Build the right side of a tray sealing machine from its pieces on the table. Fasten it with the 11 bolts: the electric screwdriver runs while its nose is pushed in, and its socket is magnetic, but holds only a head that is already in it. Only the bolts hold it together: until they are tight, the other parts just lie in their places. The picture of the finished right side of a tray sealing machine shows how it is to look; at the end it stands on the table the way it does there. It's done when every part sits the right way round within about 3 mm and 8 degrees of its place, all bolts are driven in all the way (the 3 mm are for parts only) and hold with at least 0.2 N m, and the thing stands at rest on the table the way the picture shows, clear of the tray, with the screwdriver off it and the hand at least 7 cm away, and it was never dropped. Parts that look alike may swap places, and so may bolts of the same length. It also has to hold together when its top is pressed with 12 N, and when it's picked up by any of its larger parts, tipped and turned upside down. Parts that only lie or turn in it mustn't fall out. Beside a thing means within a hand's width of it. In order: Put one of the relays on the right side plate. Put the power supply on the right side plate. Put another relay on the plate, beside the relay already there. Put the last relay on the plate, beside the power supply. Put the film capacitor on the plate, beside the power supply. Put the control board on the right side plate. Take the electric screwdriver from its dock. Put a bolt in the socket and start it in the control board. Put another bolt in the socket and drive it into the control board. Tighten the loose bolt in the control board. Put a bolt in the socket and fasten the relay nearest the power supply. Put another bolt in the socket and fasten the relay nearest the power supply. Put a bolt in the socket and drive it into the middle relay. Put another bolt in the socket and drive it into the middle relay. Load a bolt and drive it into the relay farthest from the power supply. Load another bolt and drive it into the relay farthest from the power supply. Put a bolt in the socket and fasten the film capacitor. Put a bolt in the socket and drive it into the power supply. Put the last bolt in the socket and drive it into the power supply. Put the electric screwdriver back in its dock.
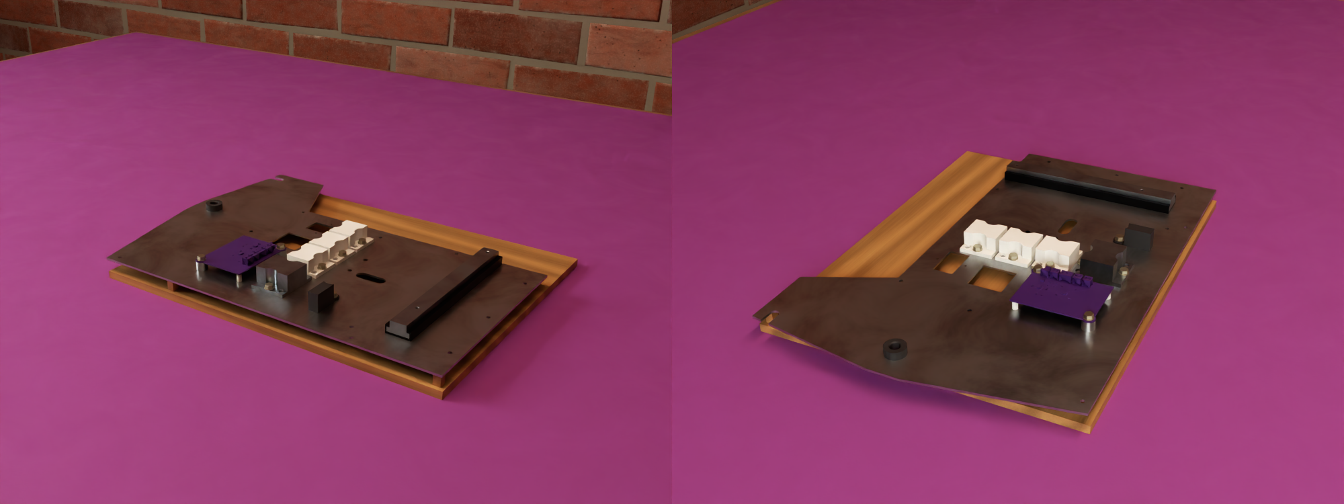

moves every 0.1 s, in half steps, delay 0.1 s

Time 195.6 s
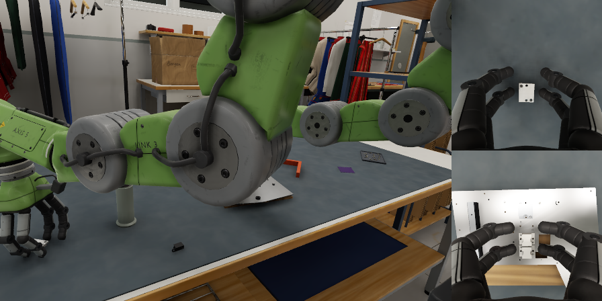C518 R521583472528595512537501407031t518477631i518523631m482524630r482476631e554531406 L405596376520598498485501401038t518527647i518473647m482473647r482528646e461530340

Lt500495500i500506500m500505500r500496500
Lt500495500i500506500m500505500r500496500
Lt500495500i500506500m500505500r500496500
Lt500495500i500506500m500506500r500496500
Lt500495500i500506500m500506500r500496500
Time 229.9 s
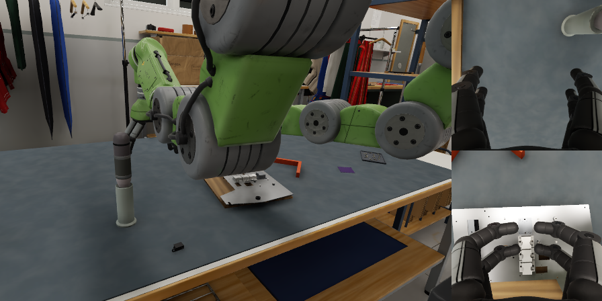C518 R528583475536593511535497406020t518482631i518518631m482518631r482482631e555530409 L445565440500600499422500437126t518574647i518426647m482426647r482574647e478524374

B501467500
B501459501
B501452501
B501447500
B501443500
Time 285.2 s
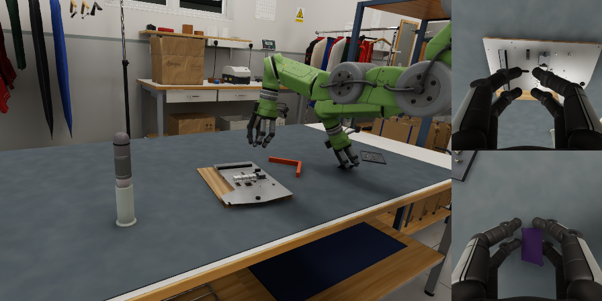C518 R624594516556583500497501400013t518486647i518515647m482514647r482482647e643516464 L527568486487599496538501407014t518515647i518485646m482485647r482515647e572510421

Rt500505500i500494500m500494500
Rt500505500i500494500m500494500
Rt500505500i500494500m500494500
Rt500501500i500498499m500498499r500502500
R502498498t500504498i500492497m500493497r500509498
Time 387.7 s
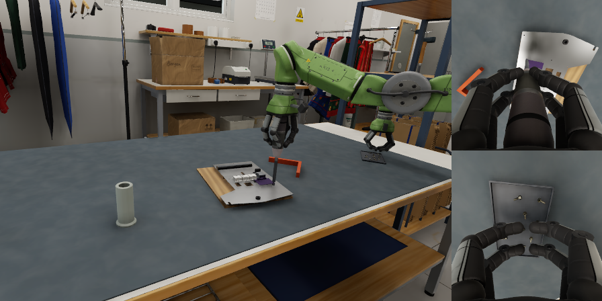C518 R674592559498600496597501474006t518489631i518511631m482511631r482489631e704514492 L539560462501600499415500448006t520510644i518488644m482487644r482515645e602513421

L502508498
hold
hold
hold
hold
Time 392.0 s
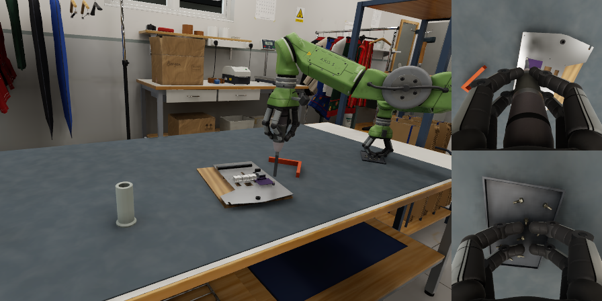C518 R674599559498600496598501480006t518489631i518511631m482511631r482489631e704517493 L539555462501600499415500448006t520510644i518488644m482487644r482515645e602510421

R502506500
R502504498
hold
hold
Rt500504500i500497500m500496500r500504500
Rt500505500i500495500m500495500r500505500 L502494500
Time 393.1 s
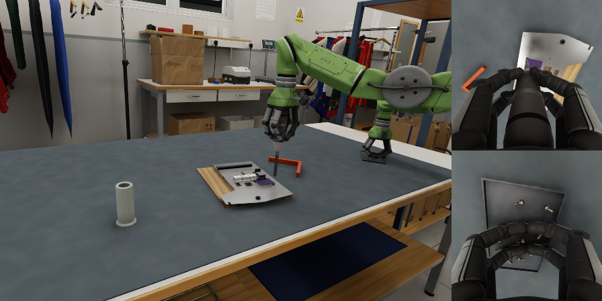C518 R674600559498600496598501480000t518493630i518507630m482506631r482493631e704517493 L539555462501600499415500448006t520510644i518488644m482487644r482515645e602510421

Rt500504499i500495498m500494497r500506497
Rt500504499i500494498m500493497r500507497
Rt500505498i500493497m500493496r500508496
Ri500492496m500492495
Rt500505497i500491495m500491495r500509495
Rt500506497i500490495m500490494r500510494
R502498498t500506496i500489494
R502492498t500507496m500489493r500511493
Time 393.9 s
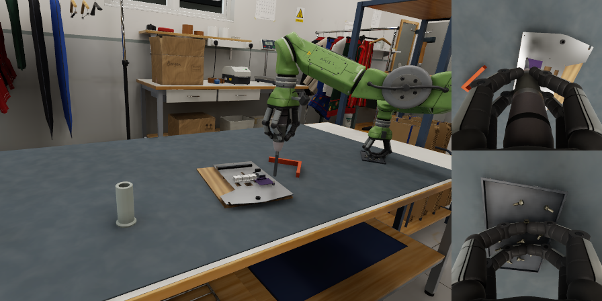C518 R674600559498600496598501480000t518494630i518507630m482506630r482494630e704517493 L539555462501600499415500448006t520510644i518488644m482487644r482515645e602510421

R502484498t500508495i500488493m500488492r500512492
R504478498i500488492m500487492r500513492
R504476498t500508494i500487491m500487491r500513491
R502478498i500486491m500486491r500514491
R500486498
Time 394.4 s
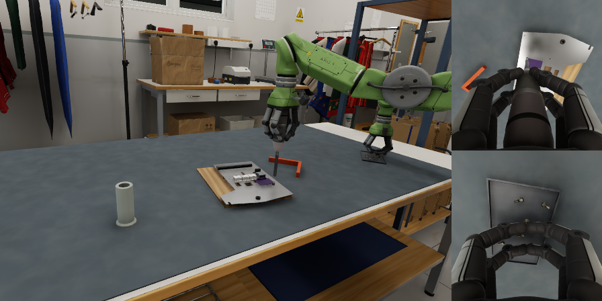C518 R674596559498600496598501480000t518494630i518507630m482506630r482494630e704516492 L539555462501600499415500448006t520510644i518488644m482487644r482515645e602510421

R500492498
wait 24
Ri500486490
hold
hold
hold
hold
hold
hold
hold
hold
hold
hold
hold
hold
hold
hold
hold
Rt500508495
hold
hold
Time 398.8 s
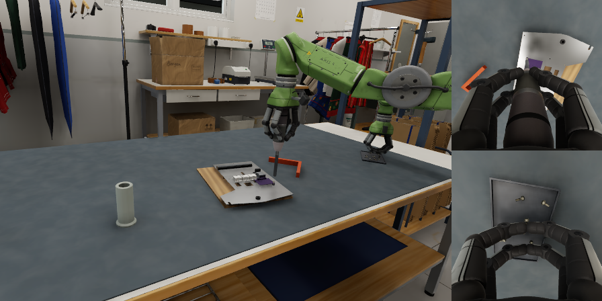C518 R674594559498600496598501480000t518494630i518507630m482505630r482494630e704515492 L539555462501600499415500448006t520510644i518488644m482487644r482515645e602510421

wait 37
R502498498500498500500 L504496500
R496492494500490502500 L508496504502500498500
R485484489498482506500 L514494509504500494500
R469472481499464514500 L525492521507500488500
R455460474497446520500 L537490532511500483500
R443458469499434526500 L548490540513500479500
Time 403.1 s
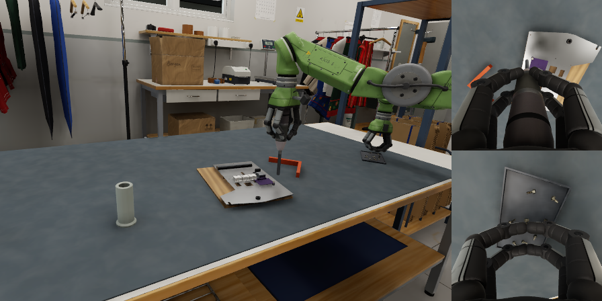C518 R670591557494600495600506496000t518494630i518507630m482505630r482494630e704515490 L542555465506600502415506448006t520510644i518488644m482487644r482515645e602508421

R436462463501426530500 L554494544515500475500
R434472459504420534500 L556494548515500475500
R432482457508416536500e494518492 L556496548515500475500
R430490453510416540500 L554496550517500475500
R428496451512418542500 L554498552517500475500
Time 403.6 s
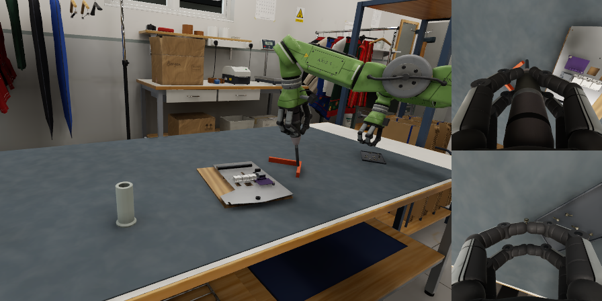C518 R652583547474595486573529561000t518494630i518507630m482505630r482494630e703516487 L556554478526595515419530450006t520510644i518488644m482487644r482515645e602504423

R430496451518420543500 L556500552515500475500
R432502449520422545500 L558504549515500473500
R433514445524424547500 L558506549517500473500
R433526445526426549500 L556506548517500475500
R436534449526434547500 L552508544515500477500
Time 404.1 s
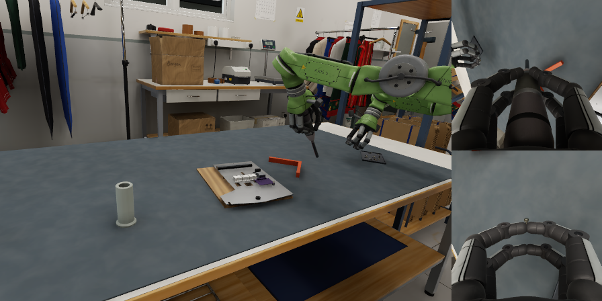C518 R632583533453584474498529596000t518494630i518507630m482505630r482494630e701522483 L572555493548583528429556456006t520510644i518488644m482487644r482515645e602505426

R440534455524444543500 L548506540511500481500
R448526464519460533500 L535504528509500488500
R459514472513474521500 L521500515506500492500
R469498475507488512500 L510498504
R473490477 L504496500502498498500
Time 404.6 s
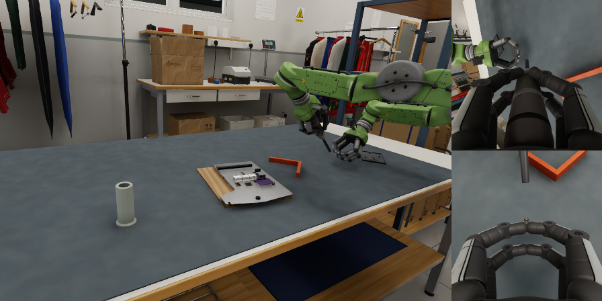C518 R615590521441572464448501586000t518494630i518507630m482505630r482494630e697529482 L583557503560572535439570463006t520510644i518488644m482487644r482515645e603507428

R477488483
R481488487
R488492491
R494496492
Ri500485489
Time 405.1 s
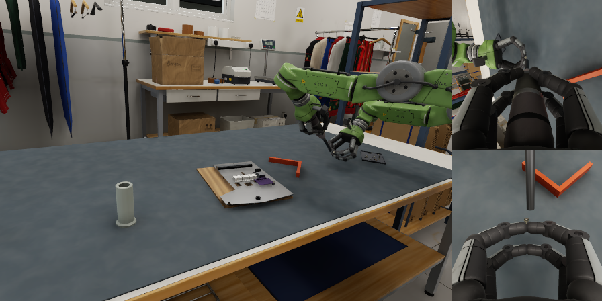C518 R609588518441572464448500586000t518494630i518507630m482505630r482494630e695528481 L583557503560571537440570463006t520510644i518488644m482487644r482515645e603507428

hold
R502498498
hold
hold
Rt500510494i500483487m500483489r500517489
Rt500511493i500481486m500482487r500518487
hold
Ri500481485
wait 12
R500496500
R496496504
R492496502
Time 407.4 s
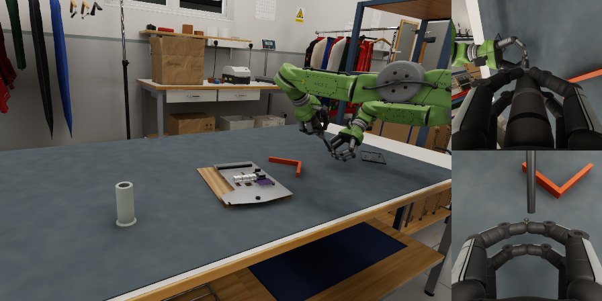C518 R609588517440572464448500586000t518494630i518507630m482505630r482494630e695528481 L583557503560571537440570463006t520510644i518488644m482487644r482515645e603507428

R492494500
R496492496
R498492496
hold
hold
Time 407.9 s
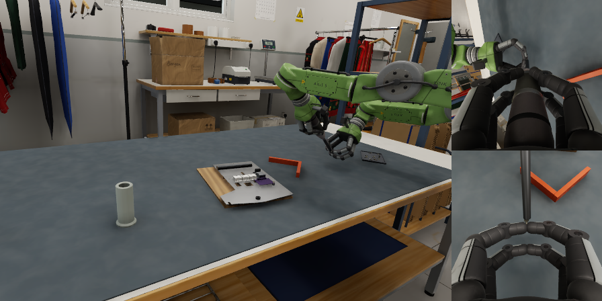C518 R607587517441572464448500586000t518494630i518507630m482505630r482494630e694528482 L583557503560571536440570463006t520510644i518488644m482487644r482515645e603507428

R502496498
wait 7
R502498500
R504500502
R506502502
hold
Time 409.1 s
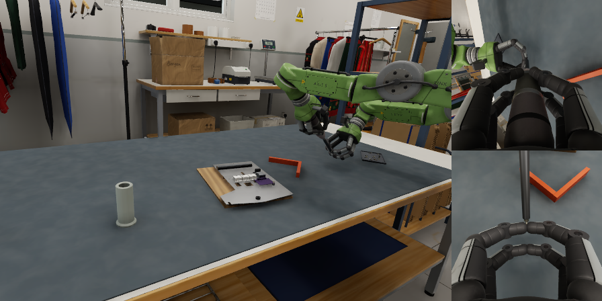C518 R607587518440572464448500586000t518494630i518507630m482505630r482494630e694528482 L583557503560571536440571463006t520510644i518488644m482487644r482515645e603507428

R502498498
R500496496
R498494496
hold
hold
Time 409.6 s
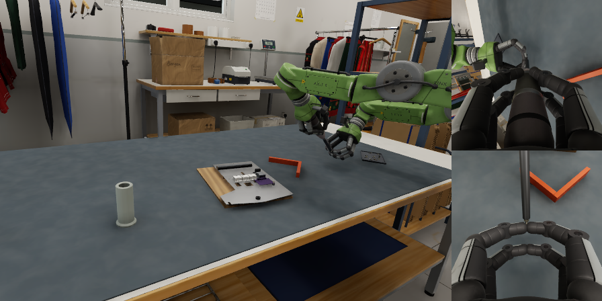C518 R607587518441572464448500586000t518494630i518507630m482505630r482494630e694527482 L582557503560571537440570463006t520510644i518488644m482487644r482515645e603507428

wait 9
R500494498
R498492498
R496490496
R496490496
R498490496i499481484
R498490496i499481484
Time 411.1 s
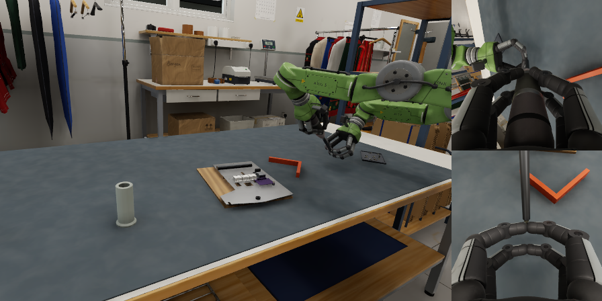C518 R606586517441572464448500586000t518494630i518507631m482505630r482494630e693527482 L582557503560571537440570463006t520510644i518488644m482487644r482515645e603507428

R496490496i499481484
R496492496i499481484
R496492496i499481484
R496492496i499481484
R496490496i499481484
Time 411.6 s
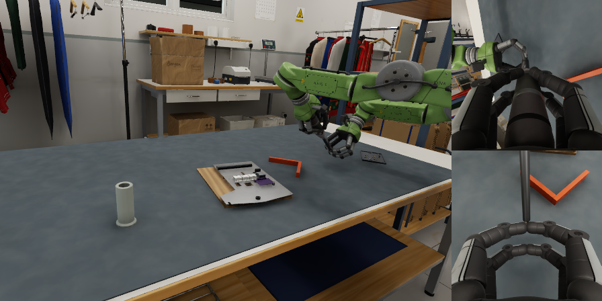C518 R606585517441572464448500586000t518494630i518507631m482505630r482494630e693527482 L582556503560571537440570463006t520510644i518488644m482487644r482515645e603507428

R496490496i499481485
R498494496t500510493i500483489m500481487r500519487
R500500496
hold
Rm500481486
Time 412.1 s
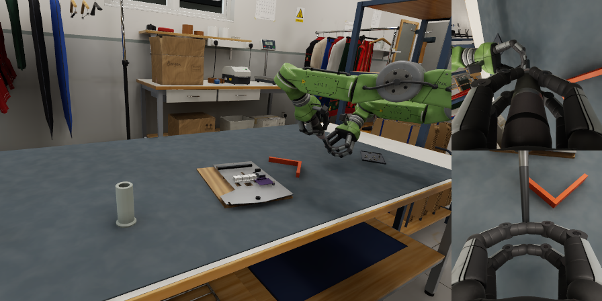C518 R604584517440572464448500586000t518496629i518504629m482505630r482494631e693527482 L583557503560571536439570462006t520510644i518488644m482488644r482516645e603508428

Rr500520486
hold
Rt500510494i500485490m500482488r500518488
R504500500t500507496i500488493m500486491r500514491
R506502500t500506497i500491495m500488493r500512493
R506504502t500504497i500492495m500490494r500510494
R508506502t500504498i500494496m500491495r500509495
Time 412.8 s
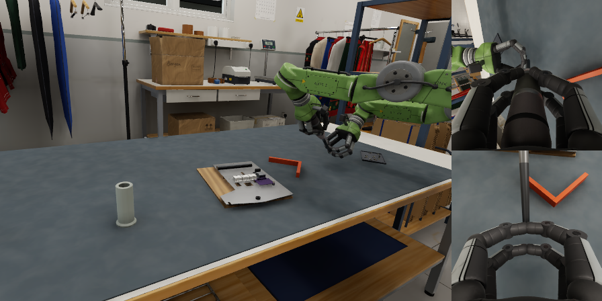C518 R605585517440572464448500586000t518496630i518505630m482505631r482494631e693527482 L583557503560571536439570462006t520510644i518488644m482488644r482516645e603507428

R510508504t500503498i500495497m500492496r500508496
R512510503m500493496
R512510503t500502498i500496497r500507496
R514510501t500502499i500496498
R514508499m500494497r500506497
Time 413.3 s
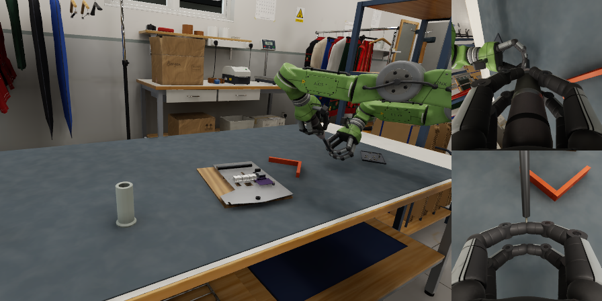C518 R607588518440572464448500586000t518496630i518505630m482505631r482494631e694528482 L583557503560571536440570463006t520510644i518488644m482488644r482516645e603507428

R512504497
Ri500496498
hold
Ri500497498
R502498498
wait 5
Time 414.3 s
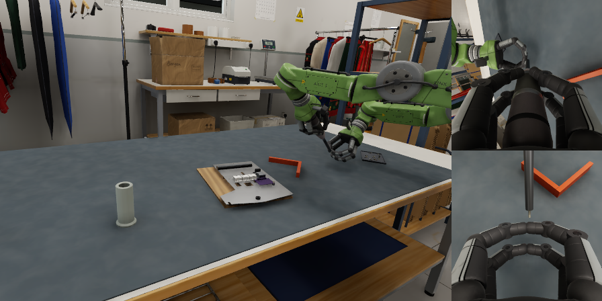C518 R609589518440572464448500586000t518495630i518505630m482506631r482494631e695528481 L583557503560571537440570463006t520510644i518488644m482488644r482516645e603507428

hold
hold
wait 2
R506496500t500501499i500498499m500496497r500504497
R512494503t500497500i500502500m500500499r500500499
R525492515502500496500t500494500i500505500m500504499r500496499 L498494496498500502500
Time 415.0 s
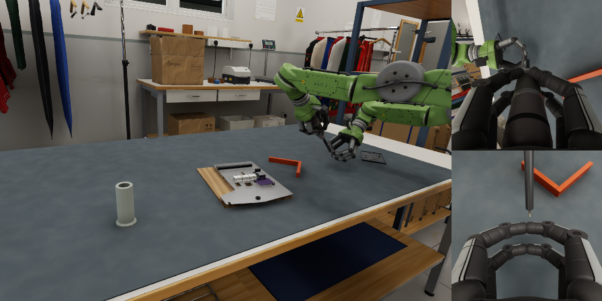C518 R610588518440572464448500586000t518495630i518505630m482506631r482494631e695528481 L583557503560571536440570463006t520510644i518488644m482488644r482516645e603507428

R541490526504502490500i500506501m500505500r500496500 L490492490498500506500
R558494537505506482500i500504501m500504500 L475488483496500510500e490504500
R572500545507508476500r500498500 L461482474493500514500
R580502552509510472500 L448478466489500519500
R585504556509510468500 L442480463487500521500
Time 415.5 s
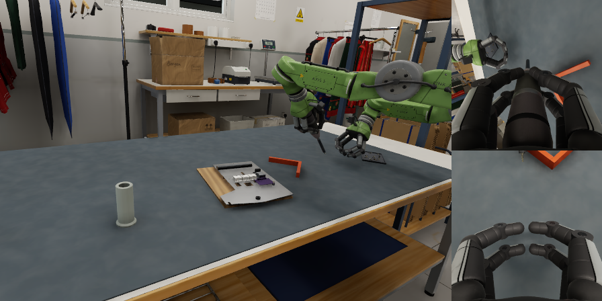C518 R624588528450581470453503588005t518489630i518511631m482511631r482490631e698527483 L575555498554577533434563460006t520510644i518488644m482487644r482515645e602507428

R585506558510512466500 L440482461487500523500
R583504562512512465500 L440482459487500523500
R583506562512512465500 L438482457487500523500
R583506560514514465500 L438486457487500523500
R583508556516514465500 L438486459487500523500
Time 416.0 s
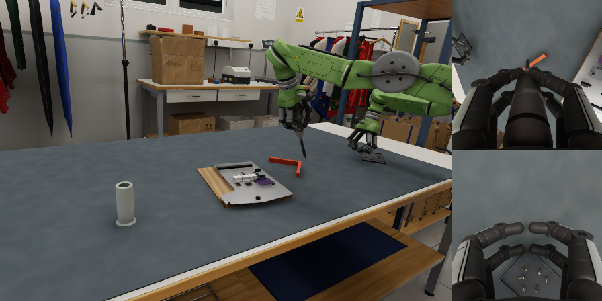C518 R647590545475595484465507593005t518489630i518511631m482511631r482489631e700523487 L558551487537590523423543453006t520510644i518488644m482487644r482515645e598502427

R581506556517514467500 L442488461485500523500
R576504551515514469500 L442488461487500525500
R568502545515512473500 L442490461487500525500
R552502534513508479500 L440490461487500523500
R533500521507506486500 L442492463487500523500
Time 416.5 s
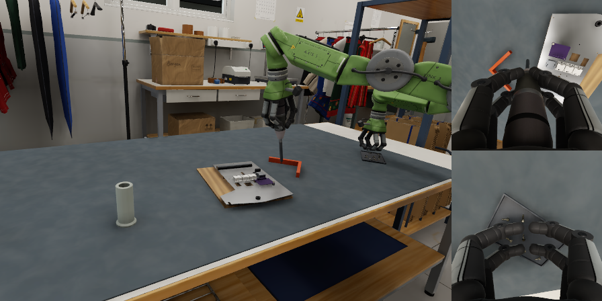C518 R668592560501600499478501598005t518489630i518511631m482511631r482489631e701522491 L539549475516598510416518449006t520510644i518488644m482487644r482515645e593502427

R519498511 L444496464487500523500
R508498504502500498500 L448504466487500521500
L461512474491500516500
R502500498 L477518481495500512500
L489518488
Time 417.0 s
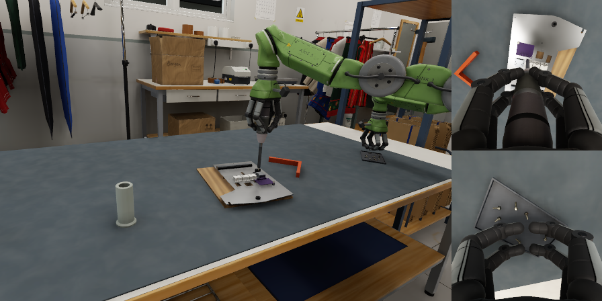C518 R670592562504600501479500598005t518489630i518511631m482511631r482489631e701522492 L526551467501600500415501448006t520510644i518488644m482487644r482515645e590505427

L498514494
L502504498500500502500
L504500498
hold
hold
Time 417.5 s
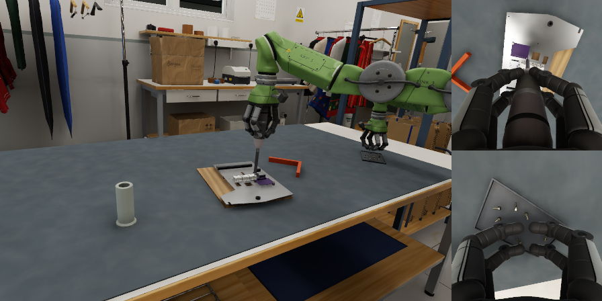C518 R670592562504600501479500598005t518489630i518511631m482511631r482489631e701522492 L525554466499600499415499448006t520510644i518488644m482487644r482515645e590508426

hold
hold
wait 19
L504496500
L506498498
L510502498
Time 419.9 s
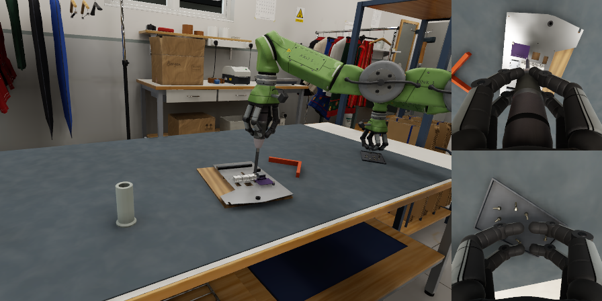C518 R670592562504600501479500598005t518489630i518511631m482511631r482489631e701522492 L525554466499600500415499448006t520510644i518488644m482487644r482515645e590508426

L510506500
L508508500
L506506500
hold
hold
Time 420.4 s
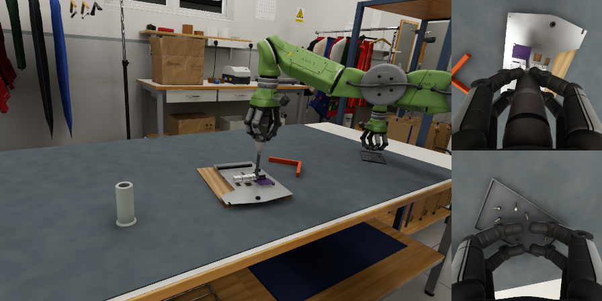C518 R670592562504600501479500598005t518489630i518511631m482511631r482489631e701522492 L526557466499600500415499448006t520510644i518488644m482487644r482515645e592510426

L504496498
hold
hold
hold
hold
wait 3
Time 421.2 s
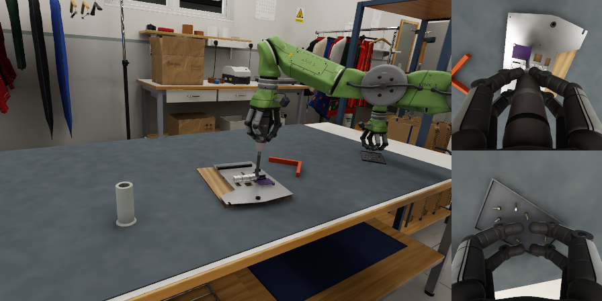C518 R670592562504600501479500598005t518489630i518511631m482511631r482489631e701522492 L526557466499600500415499448006t520510644i518488644m482487644r482515645e592510426

hold
L502498500
L504500500
hold
hold
hold
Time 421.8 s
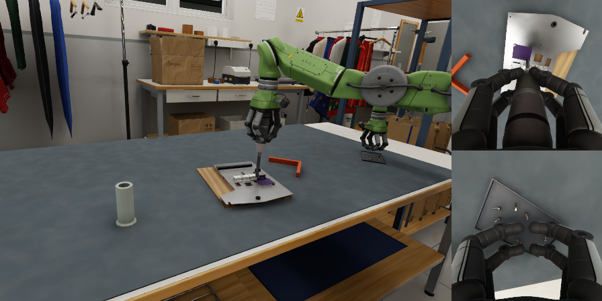C518 R670592562504600501479500598005t518489630i518511631m482511631r482489631e701522492 L526558466499600500415499448006t520510644i518488644m482487644r482515645e592510426

hold
hold
L502496498
hold
hold
hold
hold
hold
L504496500
hold
hold
L502496498
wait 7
L504498500
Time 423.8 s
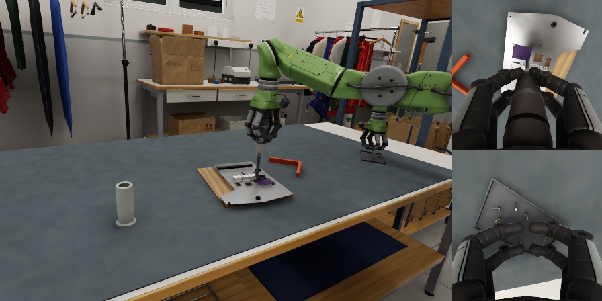C518 R670592562504600501479500598005t518489630i518511631m482511631r482489631e701522492 L526558466499600500415499448006t520510644i518488644m482487644r482515645e592510426

hold
hold
L502496498
hold
hold
hold
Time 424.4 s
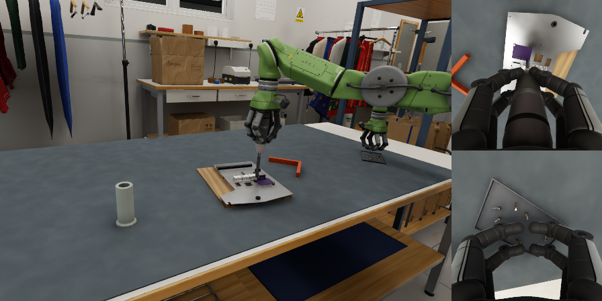C518 R670592562504600501479500598005t518489630i518511631m482511631r482489631e701522492 L526558466499600500415499448006t520510644i518488644m482487644r482515645e592511426

hold
hold
hold
hold
L502492500
L502486500
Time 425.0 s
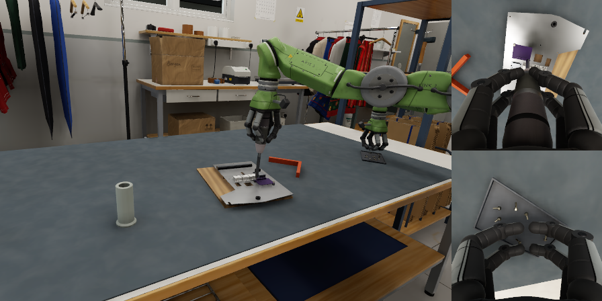C518 R670592562504600501479500598005t518489630i518511631m482511631r482489631e701522492 L526558466499600499415499448006t520510644i518488644m482487644r482515645e592510426

L502478500
L504474500
L504478498
L504484498
hold
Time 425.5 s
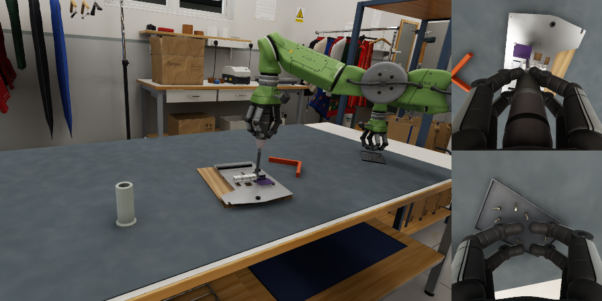C518 R670592562504600501479500598005t518489630i518511631m482511631r482489631e701522492 L526555467499600500415499448005t520510644i518488644m482487644r482515645e592508426

hold
hold
hold
hold
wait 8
L502498498
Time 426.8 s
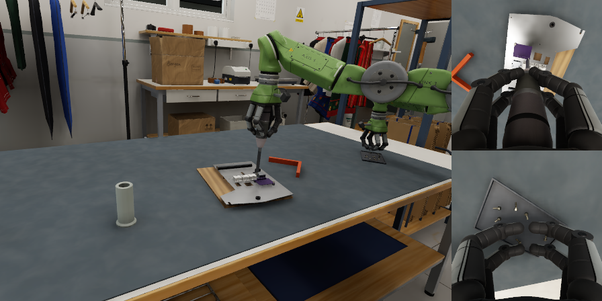C518 R670592562504600501479500598005t518489630i518511631m482511631r482489631e701522492 L526554466499600500415499448005t520510644i518488644m482487644r482515645e592508426

L502504498
L502508498
L502508498
L502504498
L504502498
